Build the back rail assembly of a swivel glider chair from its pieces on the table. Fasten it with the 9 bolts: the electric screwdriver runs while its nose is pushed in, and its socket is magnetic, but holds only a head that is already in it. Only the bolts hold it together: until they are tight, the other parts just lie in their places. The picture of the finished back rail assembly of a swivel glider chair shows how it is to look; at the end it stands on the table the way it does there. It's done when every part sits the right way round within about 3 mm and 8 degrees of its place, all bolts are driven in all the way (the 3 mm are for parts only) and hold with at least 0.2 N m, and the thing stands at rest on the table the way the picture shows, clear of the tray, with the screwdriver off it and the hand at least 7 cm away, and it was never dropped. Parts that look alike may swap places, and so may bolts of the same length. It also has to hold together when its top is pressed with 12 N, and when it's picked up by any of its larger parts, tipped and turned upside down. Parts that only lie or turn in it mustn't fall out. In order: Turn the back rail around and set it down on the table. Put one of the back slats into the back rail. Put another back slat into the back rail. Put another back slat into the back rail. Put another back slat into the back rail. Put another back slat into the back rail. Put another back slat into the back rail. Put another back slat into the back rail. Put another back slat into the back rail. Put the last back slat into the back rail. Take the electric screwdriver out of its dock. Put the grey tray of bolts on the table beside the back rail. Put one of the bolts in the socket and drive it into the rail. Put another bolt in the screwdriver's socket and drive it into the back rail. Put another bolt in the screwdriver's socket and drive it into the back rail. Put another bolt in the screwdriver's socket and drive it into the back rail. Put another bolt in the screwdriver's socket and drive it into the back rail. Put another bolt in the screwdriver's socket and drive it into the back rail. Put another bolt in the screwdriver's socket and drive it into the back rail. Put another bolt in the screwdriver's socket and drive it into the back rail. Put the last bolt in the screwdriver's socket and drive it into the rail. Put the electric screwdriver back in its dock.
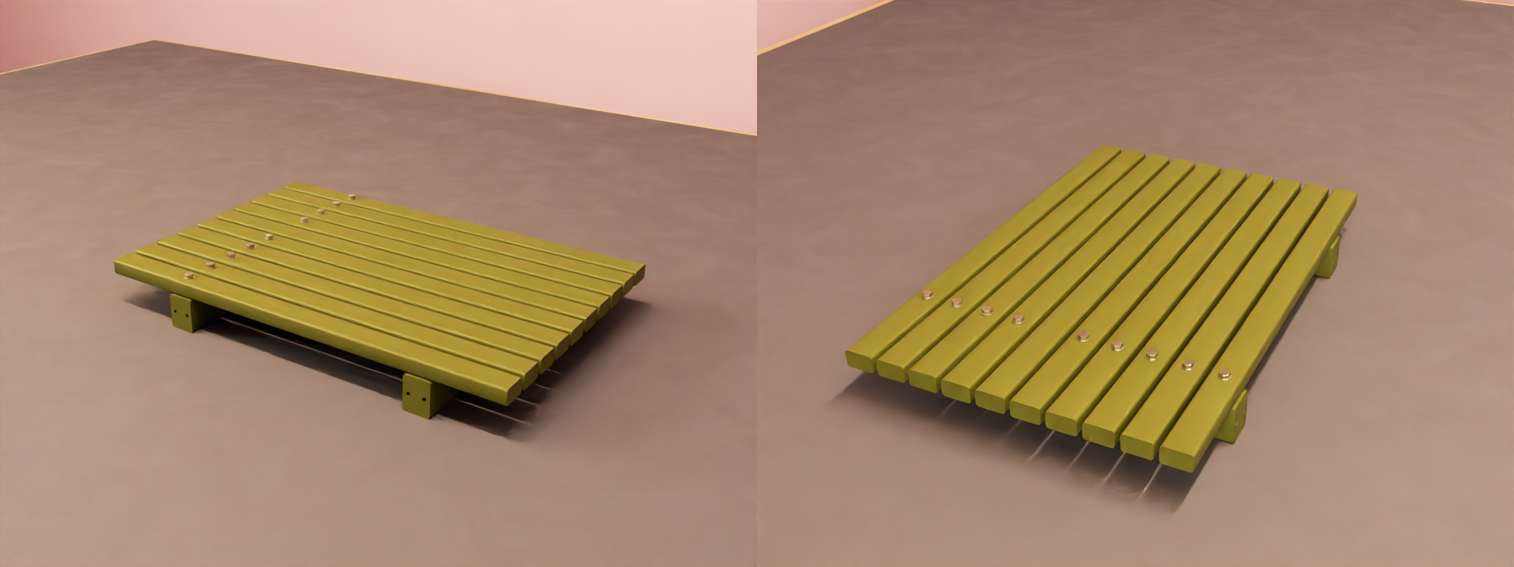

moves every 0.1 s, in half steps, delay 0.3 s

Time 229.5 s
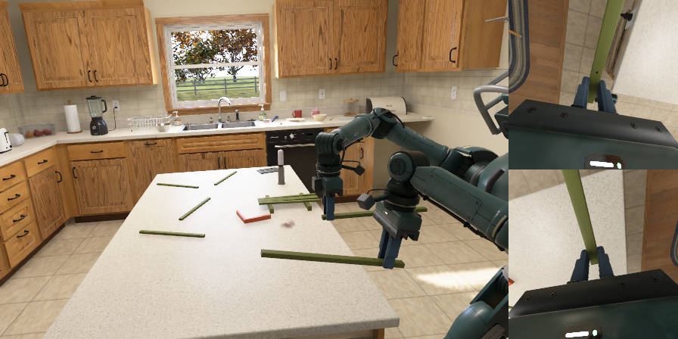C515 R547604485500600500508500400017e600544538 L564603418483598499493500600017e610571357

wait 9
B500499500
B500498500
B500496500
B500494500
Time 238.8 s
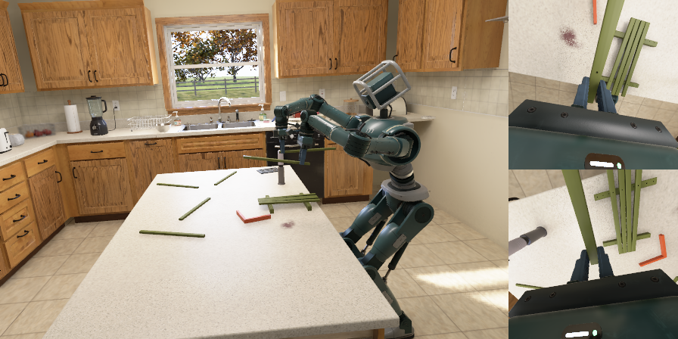C515 R532604710500600500508500400017e584544764 L548603643483598499493500600017e595571582

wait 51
L502504502
L507518507500502498500
L516538515501502496500
L524560525499502494500
L531578532499504492500
L534588536500506490500
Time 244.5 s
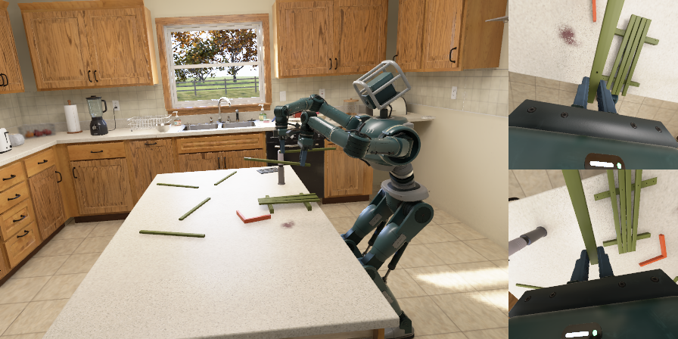C515 R532604710500600500508500400017e584544764 L549606645484599499494500600017e594571582

L536592537502506490500
L536594539502504490500
L534592538501504492500
L531588534501506492500
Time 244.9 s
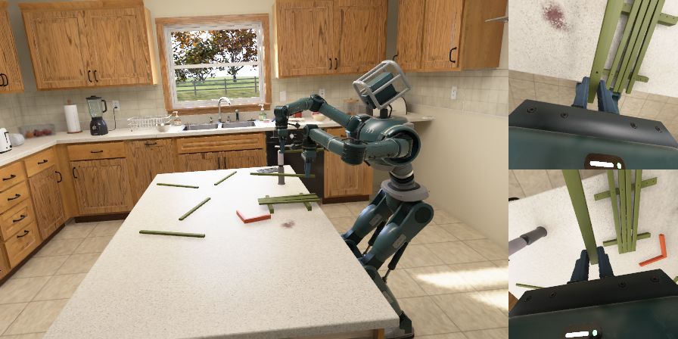C515 R532604710500600500508500400017e584544764 L556624652491600499497501600017e592579584

L526580527499504492500
L515572517
L507556507
L504536503502500500500
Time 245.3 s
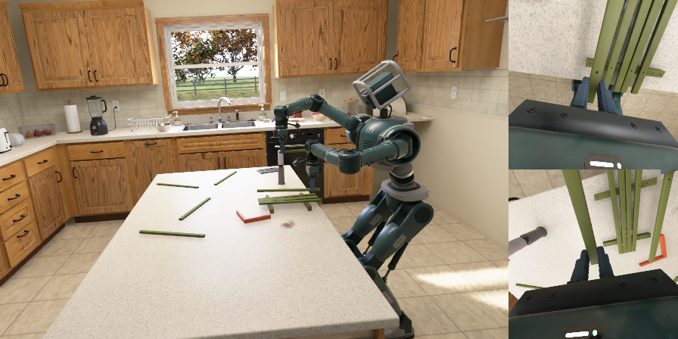C515 R532604710500600500508500400017e584544764 L563644660498600500501500600017e589589588

L500518500
L498506498500500500500
hold
hold
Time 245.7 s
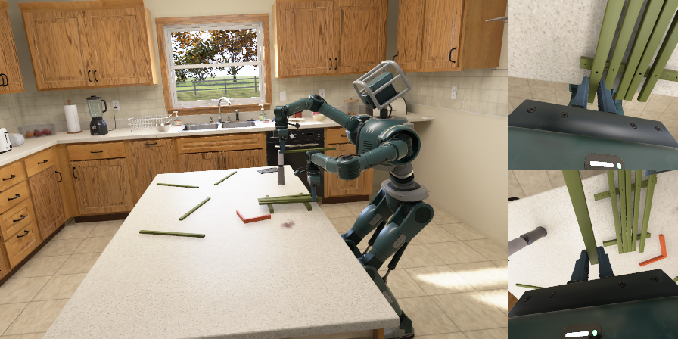C515 R532604710500600500508500400017e584544764 L565655661499600500501500600017e589596590

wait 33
L500502502
L500506502
L500508502
L500510502
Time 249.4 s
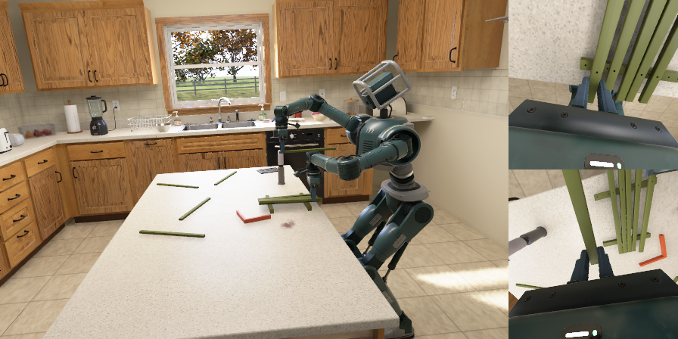C515 R532604710500600500508500400017e584544764 L565655661499600500501500600017e589596590

L500510502
L500512500
L500510502
L499506506500500498500
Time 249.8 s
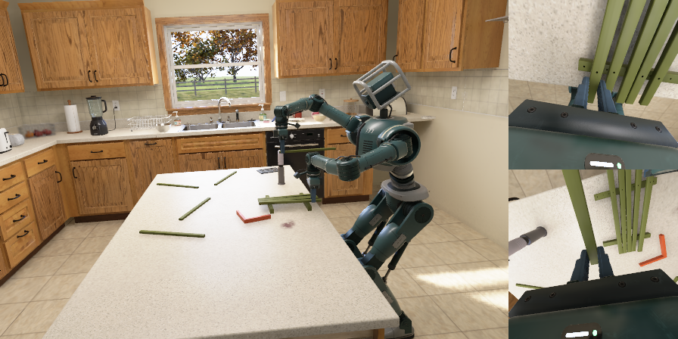C515 R532604710500600500508500400017e584544764 L565657662500600500501500600017e589597591

L499502506
L500502502
L500504500
L500506500
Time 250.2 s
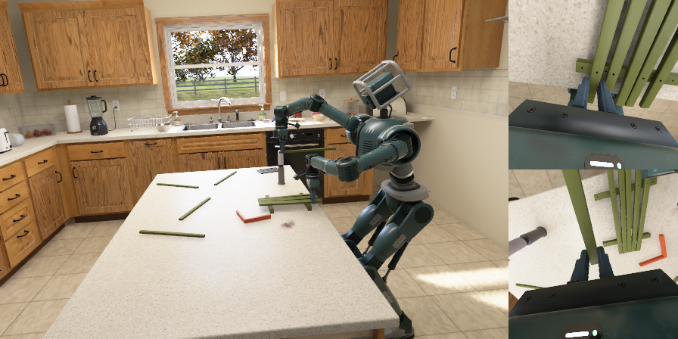C515 R532604710500600500508500400017e584544764 L564659663500600500501500600017e589598591

L500506500
L500498500
hold
hold
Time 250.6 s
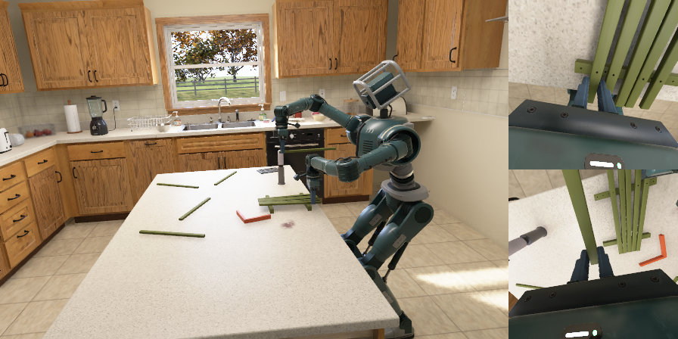C515 R532604710500600500508500400017e584544764 L564660663499600500501500600017e589599592

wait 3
L500502500500500500515
L500502500498500498504
L500500500
L499498504
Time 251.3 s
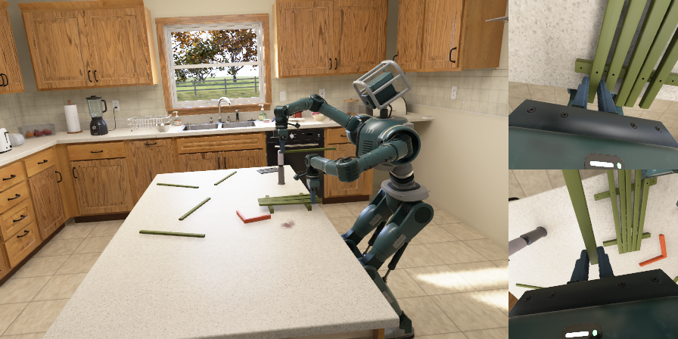C515 R532604710500600500508500400017e584544764 L565659663500600500501500600017e589598592

L499500506
L501500508
L501500508
hold
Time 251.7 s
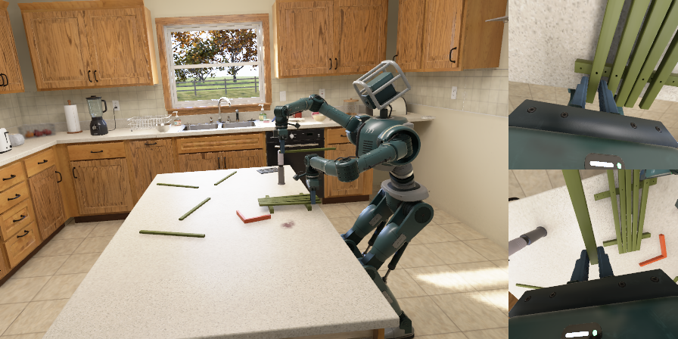C515 R532604710500600500508500400017e584544764 L564659663501600499501501600021e588598592

L499500504
hold
L500496500
L500486498
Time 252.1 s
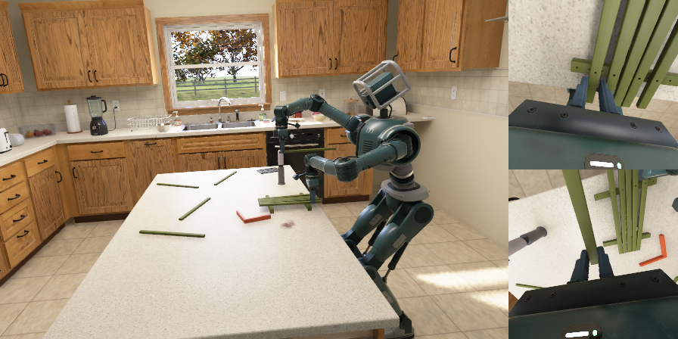C515 R532604710500600500508500400017e584544764 L564659664501600499501501600021e588599594

L500466498502500500515
L502434498
L500408498
L498394500
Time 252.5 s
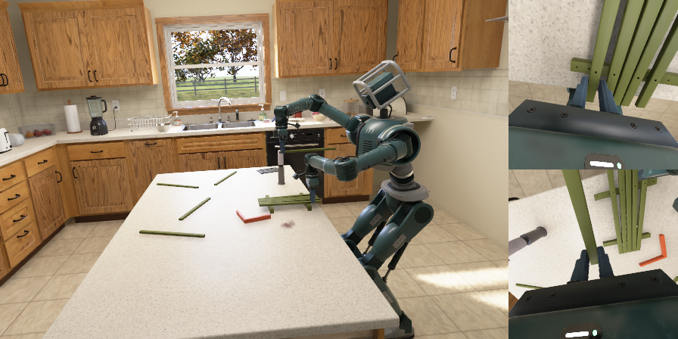C515 R532604710500600500508500400017e584544764 L564658665501600499501501600021e588598594

L500404500
L500444500
L500482500
hold
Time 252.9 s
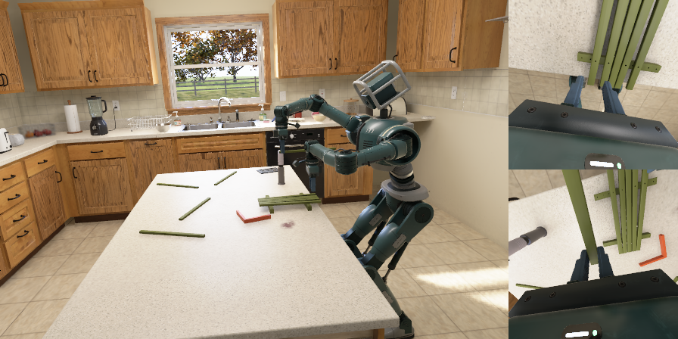C515 R532604710500600500508500400017e584544764 L564640664501600500501500600036e587589593

hold
hold
hold
hold
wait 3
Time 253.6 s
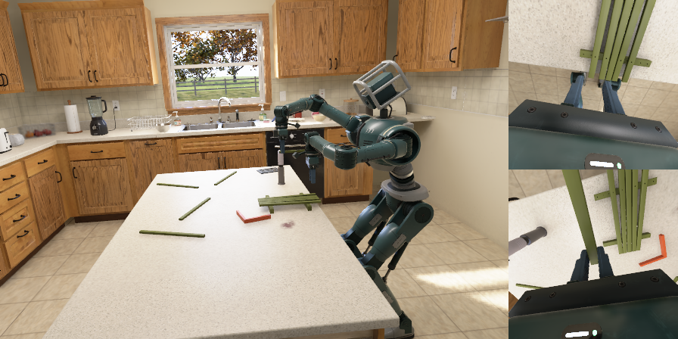C515 R532604710500600500508500400017e584544764 L564632664501600500501500600036e587586593

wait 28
L505490505500504500500
L512476514500510500500
L521454528500518502500
L532436538500524502500
L537426545500528500500e487444538
L539422545498530500500e493428541
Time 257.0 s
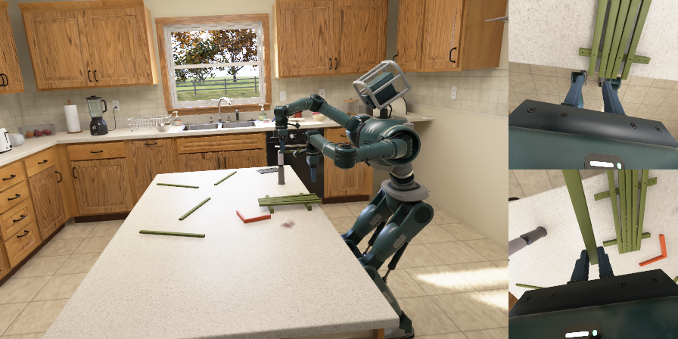C515 R532604710500600500508500400017e584544764 L566630666501600500504500600036e586584594

R500504502500508500500 L541420546500530500500e499422542
R497508506500518500500 L539420545500528500500e505424541
R492512511500532500500 L533428542500526500500
R487522516500546500500 L530442538500524500500e506452538
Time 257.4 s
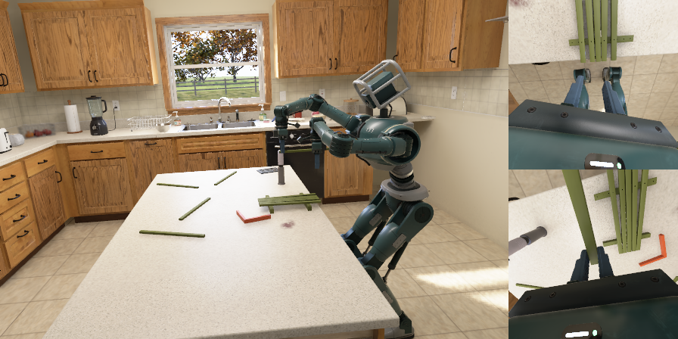C515 R532604710500600500508500400017e584544764 L573614675500600500525500597036e584573602

R484524520500554500500 L522472526500518500500e508462522
R486522520500552498500 L514502515500510500500
R489516514500540500500 L507516505e500498502
R494510509500526500500 L500518500500502500500
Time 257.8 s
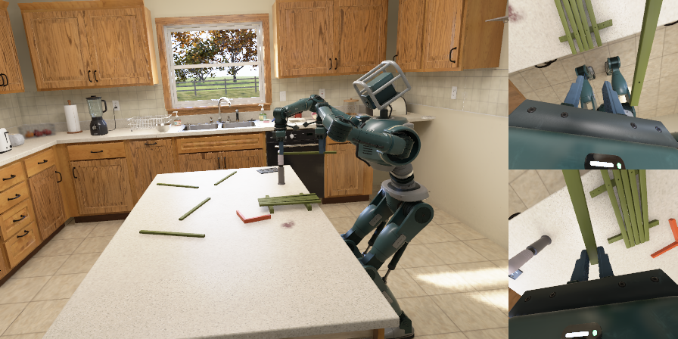C515 R530607712500600500484500401017e584545764 L581598684500600499544501590036e585559611

R499504504500514500500 L498512500
L500504500
hold
hold
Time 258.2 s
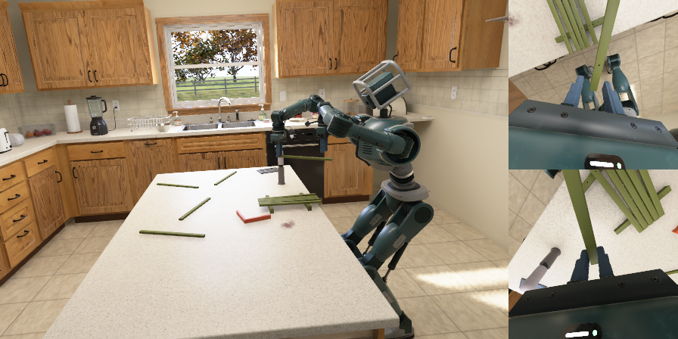C515 R527611716500600500454500411017e584545765 L583600686499600499548501588036e585557612

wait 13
L500506500
L500514498
L500526498
L500534500502500498500
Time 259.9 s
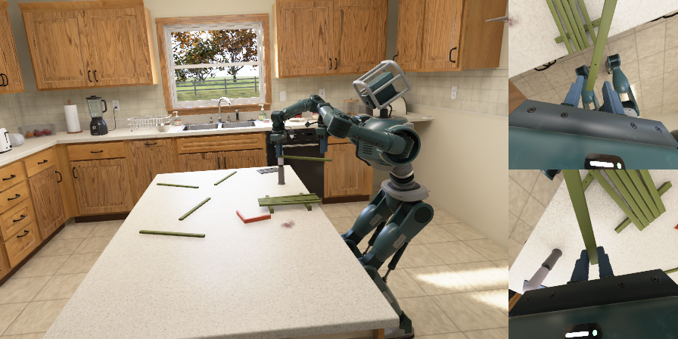C515 R527611716500600500452500412017e584545765 L583601686499600499548501587036e585557612

L500536500
L500534500500500500500
L500524500
L500516500
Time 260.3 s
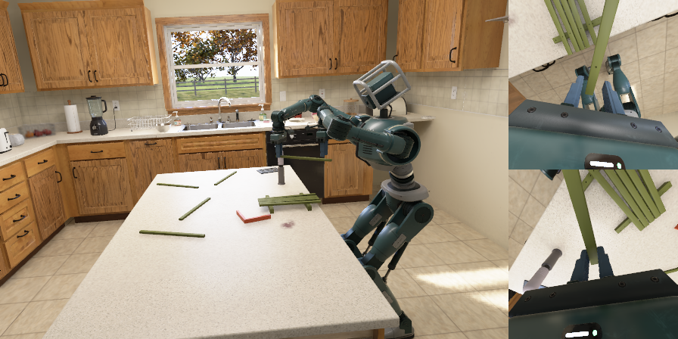C515 R527611716500600500452500412017e584545765 L583606686500600500549500587036e584560611

hold
hold
L500500500500500500464
hold
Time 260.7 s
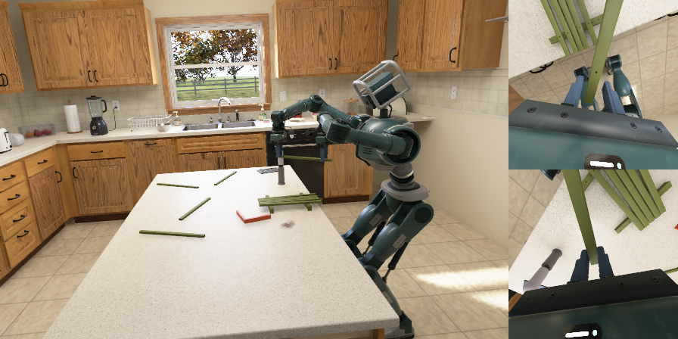C515 R527611716500600500452500412017e584545765 L583612686500600500549500587036e583563611

hold
hold
hold
R500500500
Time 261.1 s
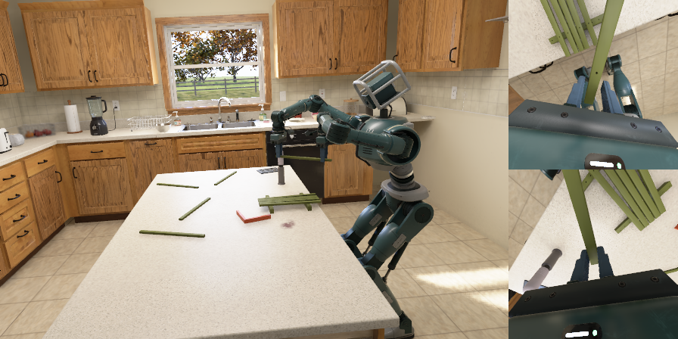C515 R527611716500600500452500412017e584545765 L583612686500600500549500587026e583563611

hold
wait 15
R500500500500500500519
hold
hold
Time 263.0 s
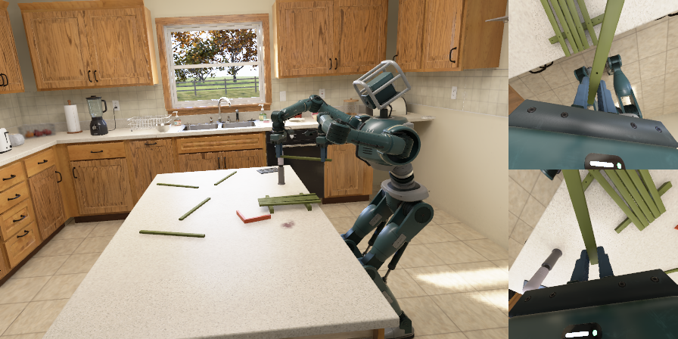C515 R527611716500600500452500412017e584545765 L583612686500600500548500587017e583563611

hold
R500498500
R500488500
R500476500
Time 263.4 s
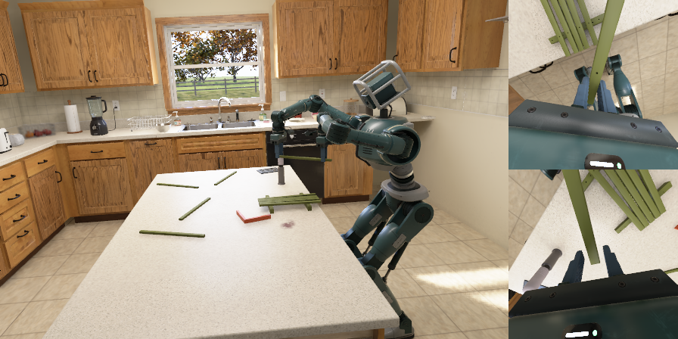C515 R527611716500600500452500412036e584545765 L583612686500600500548500587017e583563611

R502464500500498500500
R504458503500494500500 L498504498
R505462505500482500500 L494514489500494500500
R507474509500466502500 L486528477500488500500
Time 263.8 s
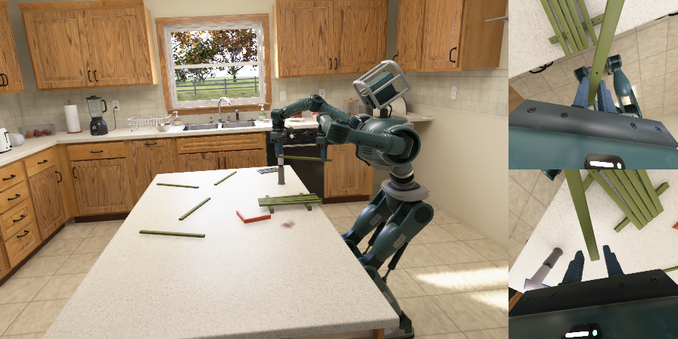C515 R527607716500600500452500412036e585545764 L583612686500600500548500587017e583563611

R510488512502450502500 L476546463500482500500
R514498515502440502500 L468562452502476502500e508528453
R515502517502436502500 L463572443502472502500
R517502517502436502500 L462574439500470500500
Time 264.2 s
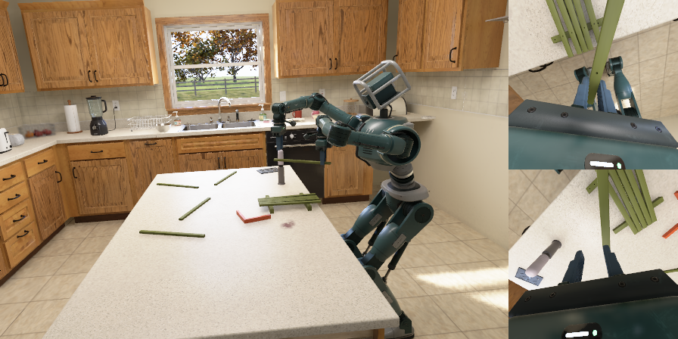C515 R529600717499600500470500405036e586543766 L580617682500600500543500590017e583565608

R515502517502436502500e511504528 L462576437500470500500
R515502517502434502500 L464574439500472502500
R515502519502434502500 L467572444500474502500
R515504519504434503500 L474570453500476502500
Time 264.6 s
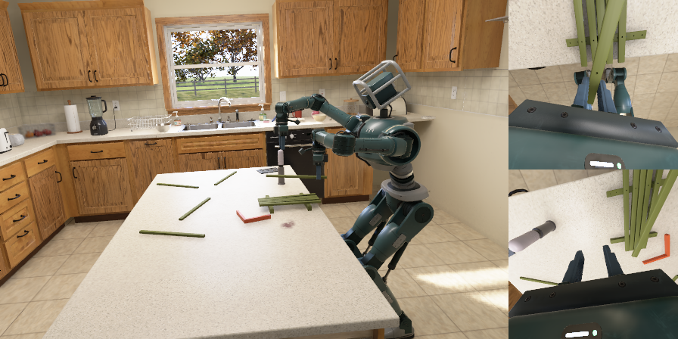C515 R532600721497600500519501402036e588544772 L572633670500600500522500597017e586573597

R515502517504434503500 L483564471500484502500
R515502517504436503500 L491554484500492502500
R515502517504436503500e514508525 L495538493
R515504517504436503500 L498522500
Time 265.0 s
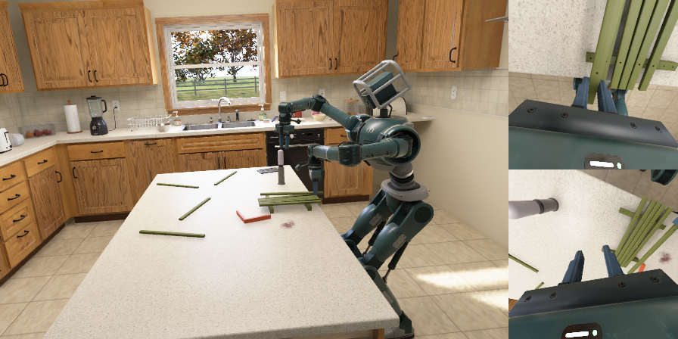C515 R536601725494600500564504423036e590546779 L566649658499600500503500600017e589582588

R515502517506436503500 L500508500500500500500
R515502519506434503500
R517504519506436503500
R517504517506436503500e516508523
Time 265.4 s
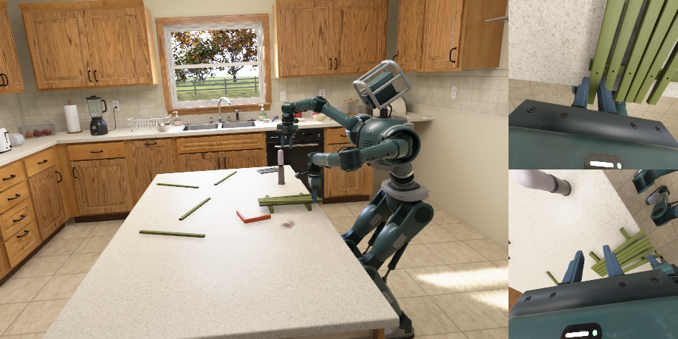C515 R539601729492600500593507463036e593548785 L565656657499600500502500600017e590586587

R516502515506436503500
R514502515508436503500
R515504517508436503500
R517504517508436503500
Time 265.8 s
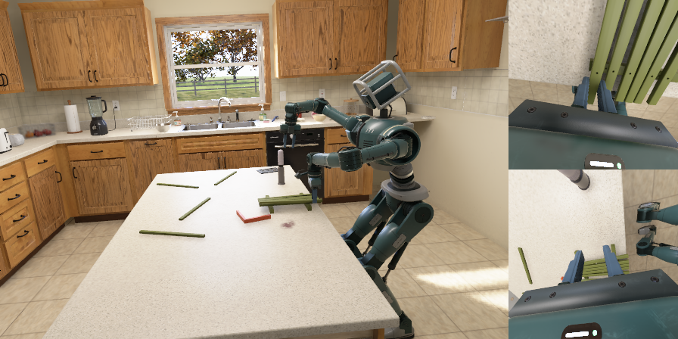C515 R543602733489599499599511513036e596551790 L565656657499600500501500600017e590586587

R517502517508436503500
R517502517510434502500e517508519
R515502519510434502500
R515502517510436504500
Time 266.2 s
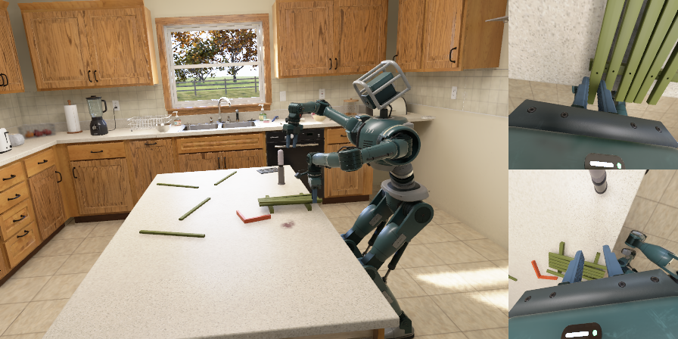C515 R546603737487599499580511559036e599555795 L565656657499600500501500600017e590586587

R515504517510436504500
R515504517510436504500
R515502517510440504500e519508518
R514502515508446501500
